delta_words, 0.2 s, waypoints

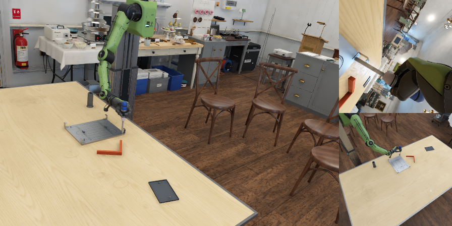R -158 759 1603, 16 10 -98, 99 0 16, 11, tips 15 35 123, 23 61 124, 7 59 124, -11 44 55. Base. Camera 1657, 6 40 91, 99 -15 0

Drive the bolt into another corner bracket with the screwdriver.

R left 1 down 4 away 2 tipaway 1 close 11t505532484i497483494m499488494r500499500 B500500500
